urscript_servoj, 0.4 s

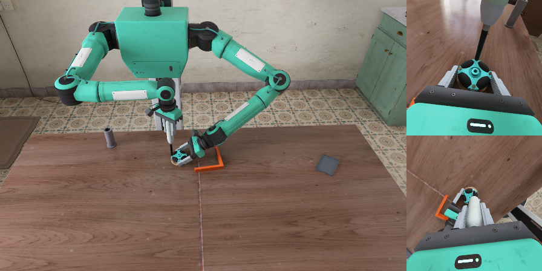R joints 83 7 -89 100 -98 92 -52, 472 89 179, 1 -1 -100, -58 -81 0, 30. L joints 53 57 -93 109 -60 19 -73, 469 120 17, 14 -84 -52, -99 -17 0, 77. Torso joints 633. Base. Camera 1443 240 989, -76 -1 -65, 0 100 0
servoj([1.4424, 0.1270, -1.5531, 1.7457, -1.7020, 1.6014, -0.9019]) # right
rq_move(186) # right
servoj([0.9202, 0.9911, -1.6279, 1.9026, -1.0396, 0.3366, -1.2772]) # left
rq_move(77) # left
set_torso([0.633])
set_base([0.000, 0.000, 0.0000])

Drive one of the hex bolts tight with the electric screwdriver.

servoj([1.4332, 0.1292, -1.5588, 1.7440, -1.7091, 1.5916, -0.9047]) # right
rq_move(208) # right
servoj([0.9219, 0.9879, -1.6352, 1.8969, -1.0451, 0.3366, -1.2729]) # left
rq_move(112) # left
set_base([0.000, 0.000, 0.0001])
